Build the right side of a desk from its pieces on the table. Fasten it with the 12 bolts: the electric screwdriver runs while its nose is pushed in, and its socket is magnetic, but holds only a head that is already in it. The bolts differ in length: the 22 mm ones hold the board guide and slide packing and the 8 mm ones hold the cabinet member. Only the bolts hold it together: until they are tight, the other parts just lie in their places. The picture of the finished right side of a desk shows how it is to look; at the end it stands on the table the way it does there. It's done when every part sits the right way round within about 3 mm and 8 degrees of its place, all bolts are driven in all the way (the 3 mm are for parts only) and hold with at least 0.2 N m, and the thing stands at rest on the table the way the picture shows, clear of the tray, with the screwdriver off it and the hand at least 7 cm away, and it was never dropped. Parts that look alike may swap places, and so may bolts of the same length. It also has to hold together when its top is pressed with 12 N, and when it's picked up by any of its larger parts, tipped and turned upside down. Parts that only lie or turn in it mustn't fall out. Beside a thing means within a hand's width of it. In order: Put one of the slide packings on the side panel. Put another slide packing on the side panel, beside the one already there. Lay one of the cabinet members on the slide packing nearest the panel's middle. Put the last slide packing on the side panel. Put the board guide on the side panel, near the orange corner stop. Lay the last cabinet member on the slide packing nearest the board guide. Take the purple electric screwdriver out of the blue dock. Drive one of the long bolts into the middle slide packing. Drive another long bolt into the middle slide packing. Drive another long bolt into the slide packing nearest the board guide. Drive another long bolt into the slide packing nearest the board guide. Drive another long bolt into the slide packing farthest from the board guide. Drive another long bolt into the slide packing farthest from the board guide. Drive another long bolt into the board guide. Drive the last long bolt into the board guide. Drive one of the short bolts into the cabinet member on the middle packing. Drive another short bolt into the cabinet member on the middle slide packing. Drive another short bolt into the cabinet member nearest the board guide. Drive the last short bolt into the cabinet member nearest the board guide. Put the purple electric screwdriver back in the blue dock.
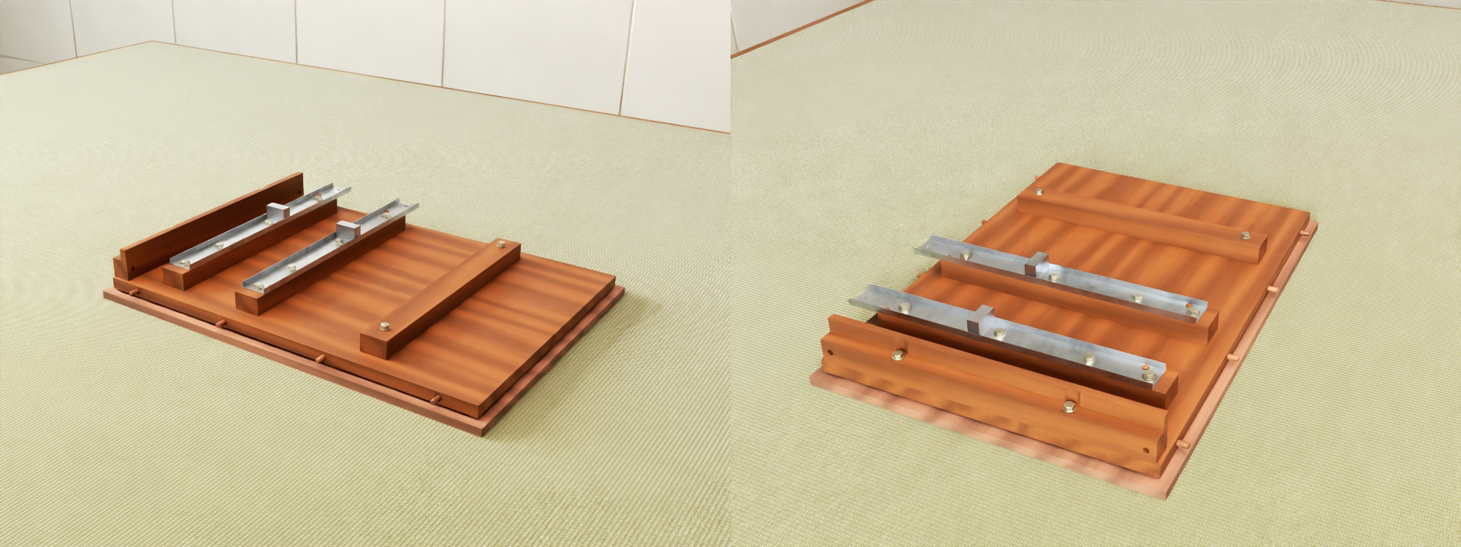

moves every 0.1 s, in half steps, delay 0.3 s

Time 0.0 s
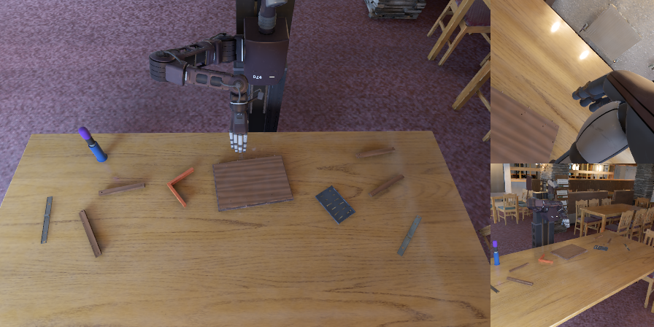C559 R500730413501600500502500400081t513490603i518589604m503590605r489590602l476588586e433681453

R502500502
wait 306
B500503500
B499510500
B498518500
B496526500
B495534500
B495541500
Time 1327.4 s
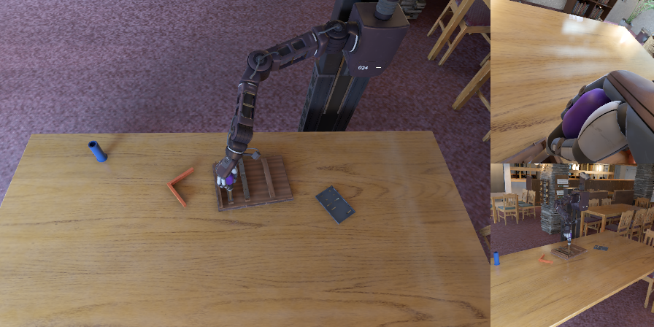C559 R488753380515598485425501434021t513523605i519554604m505558604r492536547l482535543e515690466

R502516500
R502518500
R502520502
R502522502502502500500
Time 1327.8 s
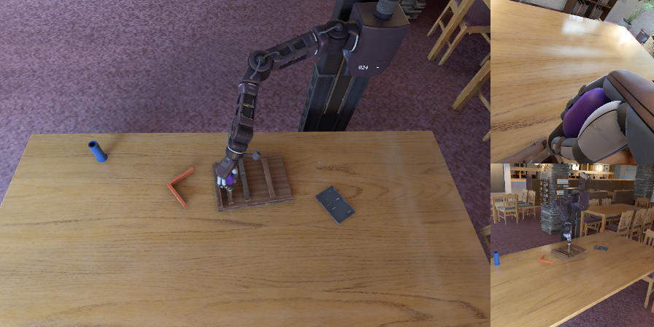C559 R488754380515598484425501434020t514523604i519553604m505557604r492536547l482535543e515691465

R500524502t499527490
R500524500
Rt500529488i499490497m500487496
hold
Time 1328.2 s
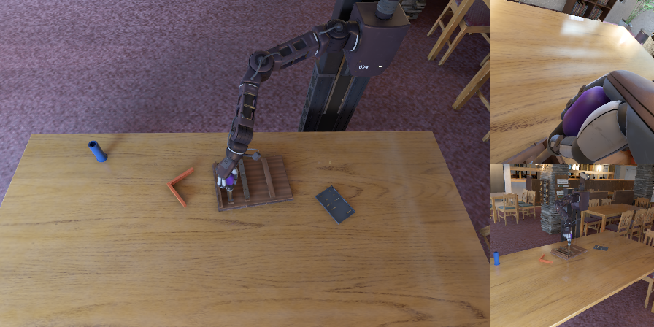C559 R488755380514597483424500435019t516524604i519553604m505557603r492536547l482535543e515692465

R502524502
hold
hold
R502524500504502500500t499528488
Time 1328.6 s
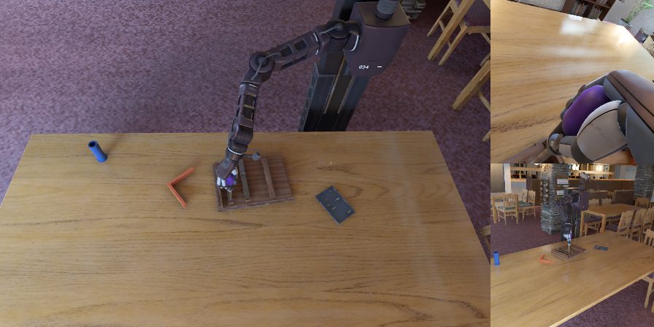C559 R488755380515597483424500435018t517524604i520553604m505557603r492536547l482535543e516692465

hold
hold
R502524502
hold
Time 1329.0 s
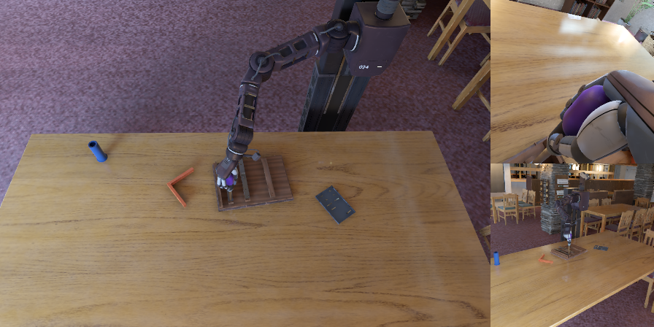C559 R488755380514598483423500436018t517524604i520553604m505557603r492536547l482535543e516692464

hold
R502524502502502500500
hold
R502524502
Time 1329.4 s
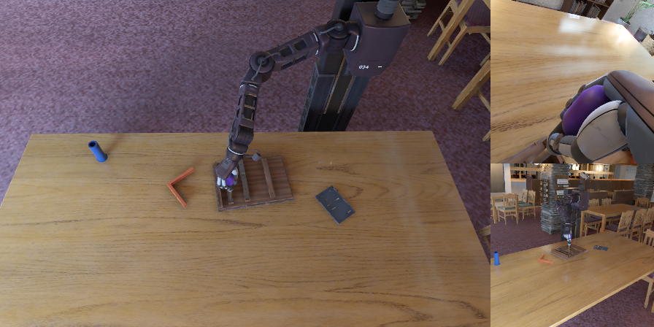C559 R488755380514598483423500436018t517524604i520553604m505557603r492536547l482535543e516692465

hold
hold
hold
R502524502
